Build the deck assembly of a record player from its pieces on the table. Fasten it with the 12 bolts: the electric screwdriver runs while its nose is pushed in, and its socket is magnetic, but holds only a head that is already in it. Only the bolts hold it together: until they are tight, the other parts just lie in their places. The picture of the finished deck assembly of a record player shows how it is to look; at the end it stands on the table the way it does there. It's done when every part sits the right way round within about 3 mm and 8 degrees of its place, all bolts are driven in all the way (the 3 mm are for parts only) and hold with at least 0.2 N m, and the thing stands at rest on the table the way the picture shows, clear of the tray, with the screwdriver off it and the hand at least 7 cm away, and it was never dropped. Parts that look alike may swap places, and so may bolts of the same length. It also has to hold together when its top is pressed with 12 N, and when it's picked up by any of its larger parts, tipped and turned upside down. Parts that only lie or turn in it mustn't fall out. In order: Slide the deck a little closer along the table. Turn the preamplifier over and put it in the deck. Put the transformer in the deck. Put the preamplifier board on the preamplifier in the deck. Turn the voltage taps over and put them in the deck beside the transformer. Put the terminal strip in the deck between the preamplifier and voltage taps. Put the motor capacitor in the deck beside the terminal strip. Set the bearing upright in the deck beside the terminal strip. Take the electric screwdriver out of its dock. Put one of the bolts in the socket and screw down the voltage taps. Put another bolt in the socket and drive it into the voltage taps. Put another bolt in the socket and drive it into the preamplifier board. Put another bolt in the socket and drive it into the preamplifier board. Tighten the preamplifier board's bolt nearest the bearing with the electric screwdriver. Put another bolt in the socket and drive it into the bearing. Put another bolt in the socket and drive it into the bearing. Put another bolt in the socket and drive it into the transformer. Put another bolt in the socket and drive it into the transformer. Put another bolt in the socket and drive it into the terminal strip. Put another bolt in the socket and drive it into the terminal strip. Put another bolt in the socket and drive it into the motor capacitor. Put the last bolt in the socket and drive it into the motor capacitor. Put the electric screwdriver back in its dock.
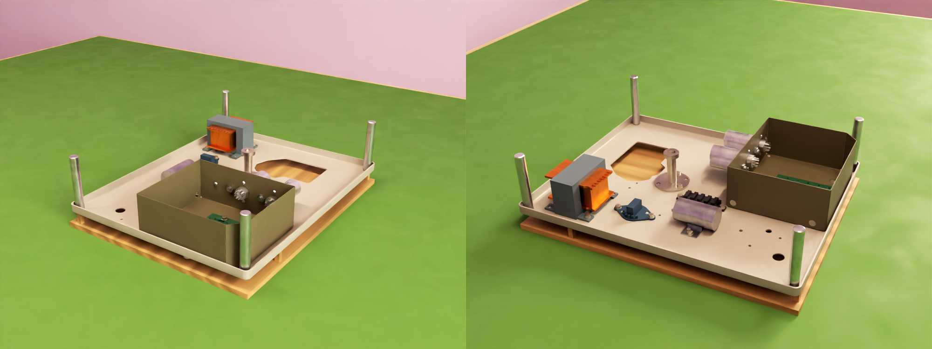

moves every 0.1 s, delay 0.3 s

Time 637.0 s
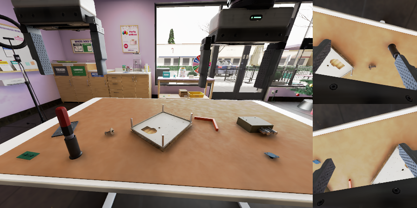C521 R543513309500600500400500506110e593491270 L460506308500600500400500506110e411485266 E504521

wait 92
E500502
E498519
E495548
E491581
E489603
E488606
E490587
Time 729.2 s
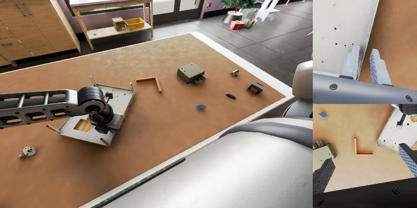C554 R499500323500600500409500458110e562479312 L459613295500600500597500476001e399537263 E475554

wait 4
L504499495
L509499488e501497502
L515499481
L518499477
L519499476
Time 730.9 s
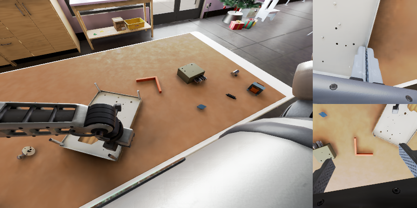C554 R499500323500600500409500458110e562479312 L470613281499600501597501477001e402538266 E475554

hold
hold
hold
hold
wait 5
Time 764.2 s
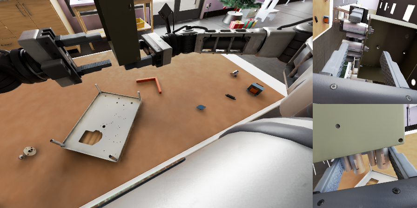C554 R478542320409500458458500591074e595533317 L472535316591500541501400498051e381538235 E475554

L507501506
L508501506499499499495
L508501506
L509500504500499500500
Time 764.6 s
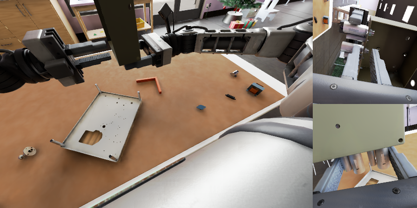C554 R478542320409500458458500591074e595533317 L475536318591500542500400499013e382538237 E475554

hold
hold
L500500500
L500500500500500500487
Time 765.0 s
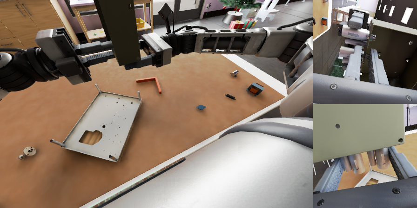C554 R478542320409500458458500591074e595533317 L477536320590500543500400500013e383538240 E475554

hold
hold
hold
hold
hold
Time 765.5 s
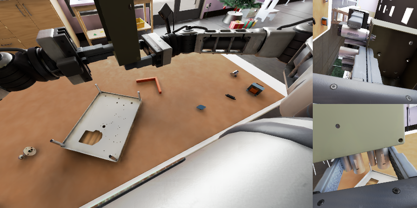C554 R478542320409500458458500591074e595533317 L477536320590500543500400500000e383538240 E475554

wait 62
R500500500500500500514
R500500500500500500513
hold
hold
R503500501 L498500499499500500500
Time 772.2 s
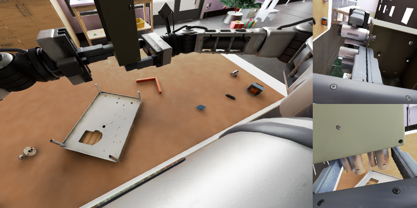C554 R478542320409500458458500591087e595533317 L477536320590500543500400500000e383538240 E475554

R513501505 L487505497496498502500
R523501509 L478512496492495506500
R529502512501500499500 L475523500485492513500
R532504513501500498500 L476533504478489518500e498446493
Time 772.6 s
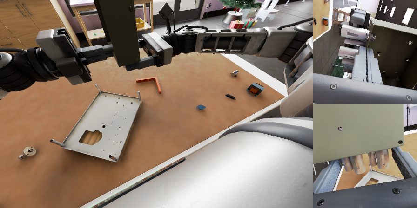C554 R482543321409500458458500591087e597533316 L474538319589505545503400504000e382537238 E475554

R538509512503499494500e519493484 L475537507475486520500e506441501
R543514509506498490504 L475537506474485520500
R546517510508499488500 L474535505474485521500
R547521511508499486500 L473535504474485521500
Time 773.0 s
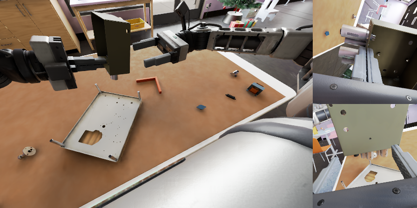C554 R495544325410505458458500591087e604530310 L465550320578537551523408533000e381516234 E475554

R549522511508498485500 L471536503474485521500
R550522510509498485500 L469538502474485521500e542465532
R550522510509498486500 L470537501474486521500e536485535
R550521510509498486503 L473535500474486521500e531500537
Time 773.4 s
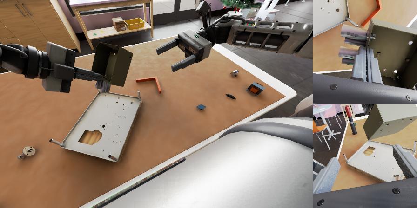C554 R515552330414527458456498590091e612528301 L453565322549576543536438570000e396489243 E475554

R550522510509498486500 L476533499475486520500e524513537
R550522511509498485496 L479532498478488518500e517523534
R550523511508499485500 L486529499485492512500e509526526
R550523510509499486500 L493527499491495507500e503525518
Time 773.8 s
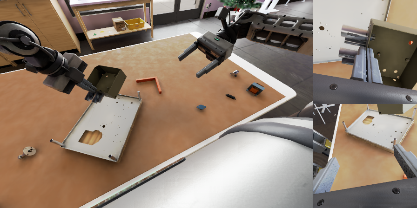C554 R537562334422550461453496588094e617528294 L440581323514598516531480593000e409488258 E475554

R550523509509498486500 L498525499496498503500e497524511
R551522509509498485500 L500526499e494524508
R551521510508498485500 L499524500500500500500e492523505
R551520511508498485505 L500520500e492521504
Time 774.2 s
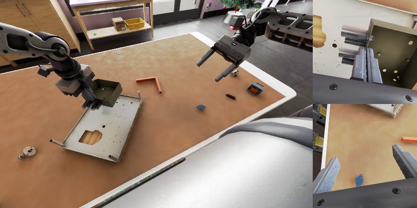C554 R558571338436569467451495587090e619528289 L436593322500600501524499597000e412498267 E475554

R552521512509499485500 L500511500
R552522512509499486500 L500503500
R553522512509499486500
R553521513509498485500
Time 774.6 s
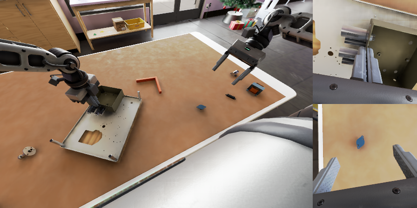C554 R583582343455586477448495585095e621528285 L436602322500600501524499597000e409507268 E475554

R553520513509498485500
R552520513509499485500
R553520512509499486503e501503497
R553520511509499486500
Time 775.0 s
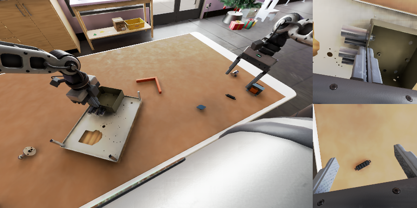C554 R603589348472595486445496583095e622528284 L436602322500600501524499597000e409507268 E475554

R552519510509499485496
R551517511509499485497
R550518512509499486500
R548518512509499486500
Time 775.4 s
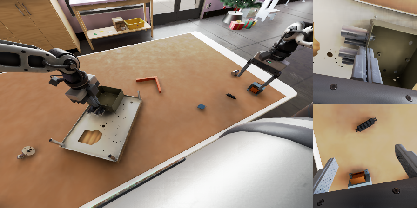C554 R626597352493600498443498582094e622527283 L436601322500600501524499597000e409506268 E475554

R540514510507499488500
R529509507505499491500
R515505504503499495500
R505502501
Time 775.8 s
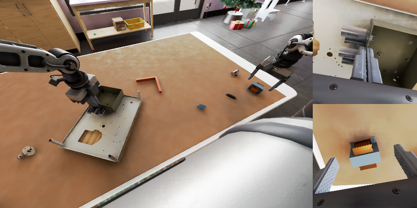C554 R646604356512599509441500581095e621528285 L436601322500600501524499597000e409506268 E475554

R500501500501500500500
hold
hold
hold
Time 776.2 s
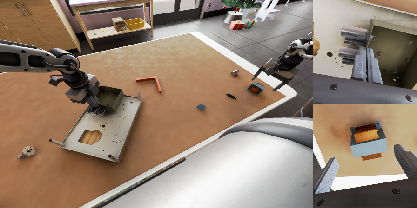C554 R650605357517598512441500580095e621528285 L436601322500600501524499597000e409506268 E475554

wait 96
R499500500500500500494 L500499501
R494503499 L497500502
R490507499500500500489 L495501503500499500500e495507499
R493510500 L495503502
R498511502500500499497 L498504502e495509499
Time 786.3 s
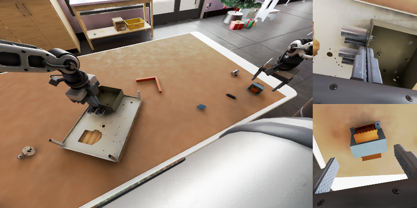C554 R649605357516598512441500581089e621528285 L436601323500600501524499597000e409507268 E475554

R502512502 L499504501
R502512502 L500503501e495509499
R502511501 L500503500
R502510501 L499503500
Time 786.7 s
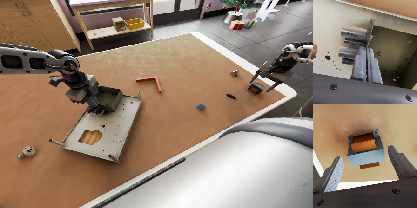C554 R647610358517598512441501581076e621528287 L434603323500600500523500597000e407510268 E475554

Le498505499
R501502501500500500503
hold
R500499501501500500495 L500502500
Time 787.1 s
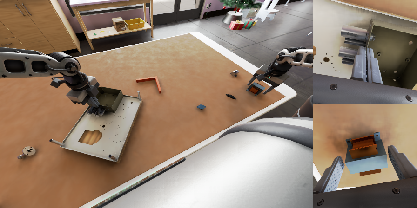C554 R648614358517598512441500581076e619530289 L434604324500600501523499597000e405513268 E475554

R500500500501500500468
R500500500500500500500
hold
hold
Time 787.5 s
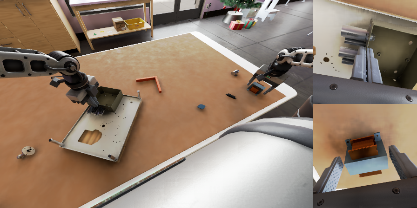C554 R648614359517598513441500580063e620529289 L434603324500600501523499597000e405513268 E475554

hold
hold
hold
hold
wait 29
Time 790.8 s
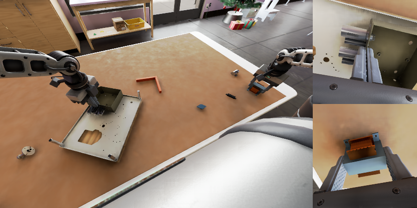C554 R648614359517598513440500580061e619529289 L434603324500600501523499597000e405513268 E475554

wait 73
L500502500500500500514
L500502500500500500510
hold
hold
R500499500 L500497500
R500492500 L500488500e495498496
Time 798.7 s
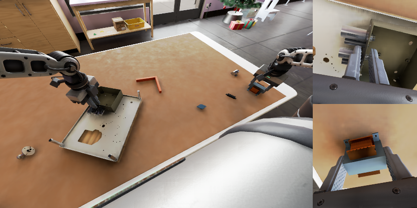C554 R648614358517598513440500580061e620529289 L434604324500600501523499597010e405513268 E475554

R500485500 L497479498500501500500
R499481502 L485478490500506500505e484493483
R499482501 L473482482500512500500
R499488501 L464488476500516500500
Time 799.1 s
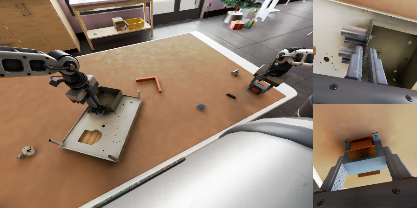C554 R648613358517598512441500581061e620529288 L434601323500600501523499597010e403512266 E475554

L459491472500519500504
L457493470500520500500
L458494469499520500503
L458494470499520500500e477508460
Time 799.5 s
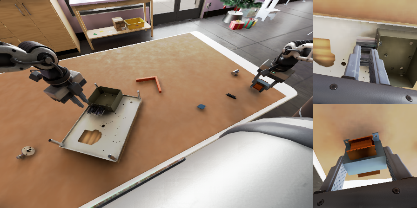C554 R648607358517598512441500581061e620528286 L419593314500600501545499590019e392509253 E475554

L457495471500520500503
L456495471500519500500
L457494470500519500504
L457495468499520500500
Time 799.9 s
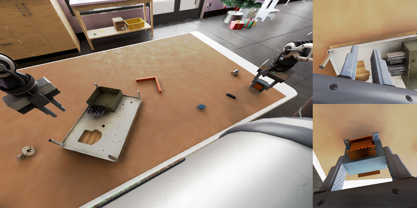C554 R648608359517598512441500581061e620528286 L403591303500600501566499575025e382512236 E475554

L456496468500520500503
L456495470500520500500
L458493471500520500504
L458492471500520501500
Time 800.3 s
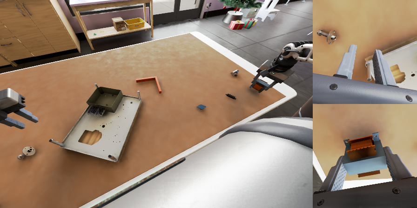C554 R648608359517598512441500580061e620528286 L382589289501600501587499550032e378515219 E475554

L457492470500521501504
L457494468499523500500
L458495466499524500505
L459496466500526500500
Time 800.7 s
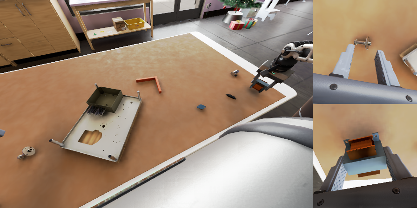C554 R648608359517598512441500580061e620528286 L367586278500600501596499526040e377519206 E475554

L462496468500527500503
L470498471500525500500
L476500473500523501504
L476504469500525501500
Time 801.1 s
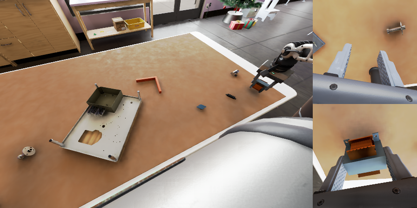C554 R648608359517598512441500581061e620528286 L349584264501600500600499490048e378522198 E475554

L474509463500527500500
L475516457500527500500
L479521455500526500500
L485525455500524500500
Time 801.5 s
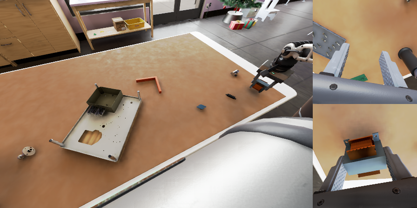C554 R648608359517598512441500581061e620528286 L338584251500600500589500455052e379525191 E475554

L489528456500521501503
L492529457500520501500
L493529457500520500500e508510483
L493529456500520500500
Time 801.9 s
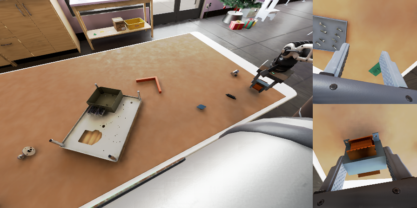C554 R648608359517598512441500581061e620528286 L329595230500600500565500424055e382529182 E475554

L493527458500519500500
L494521466500515500500
L495515476499511500500
L497508488500506501500
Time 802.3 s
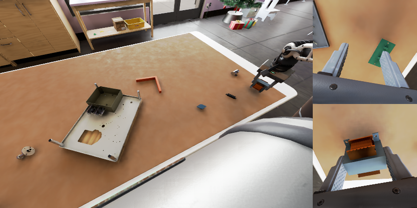C554 R648607358517598512441500580061e620528286 L326605214500600500544500410055e385532176 E475554

L499503497500502500500
hold
hold
hold
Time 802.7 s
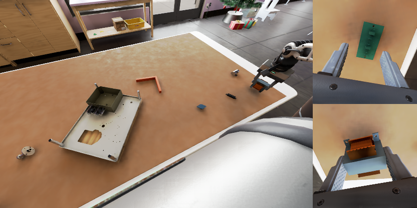C554 R648607359517598512441500581061e621528286 L325610205500600500531500405055e386532175 E475554

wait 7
L500501499
hold
hold
hold
hold
hold
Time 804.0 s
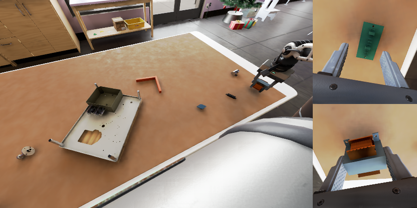C554 R648607359517598512441500581061e620528286 L325610206500600499531499405055e385532175 E475554

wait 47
L499501500500500500494
L499504498
L499509496500500501494
L500512495
L500514496500500500494e497495506
L500512498
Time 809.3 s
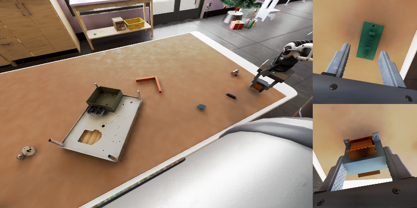C554 R648607359517598512441500581061e620528286 L325611205500600499531499405043e385532175 E475554

L499508499500500500494
L499504499
L500502499500500500494
L500501499
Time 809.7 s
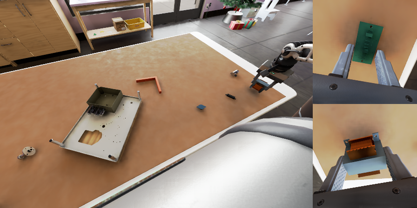C554 R648608359517598512441500581061e620528287 L325617204500600499531499405031e384531178 E475554

L500500500500500500495
hold
L500501500500500500494
hold
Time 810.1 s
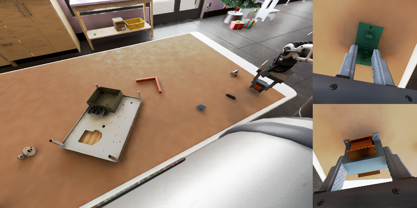C554 R648608359517598512441500580061e620528287 L325618204499600499531499405020e384531178 E475554

L499501500500500500495
L499500500
L500500499500500500497
hold
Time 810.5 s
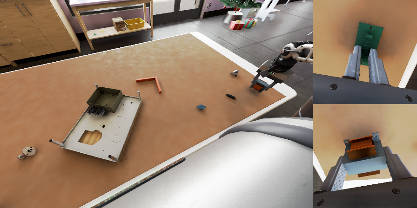C554 R648608359517598512441500580061e620528287 L325618204499600499531499405009e384531178 E475554

hold
hold
hold
hold
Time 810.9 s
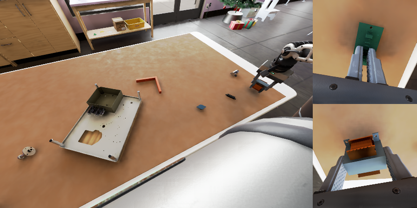C554 R648608359517598512441500581061e620528287 L325618204499600499531499405009e384531177 E475554

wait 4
R492496496500503500500
R481495490500507500500
R467494485500512500500
R456493481500516500500e507497482
R451494479500518500500
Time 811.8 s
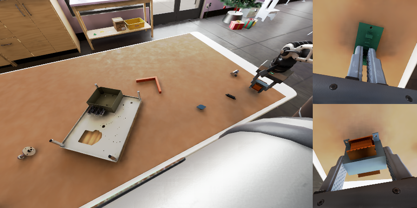C554 R644608357518598511445500583061e621527284 L325618204499600499531499405009e384531177 E475554

R452495476500518500500
R452495476500518501500
R451493478500519501500
R450493479500519500500
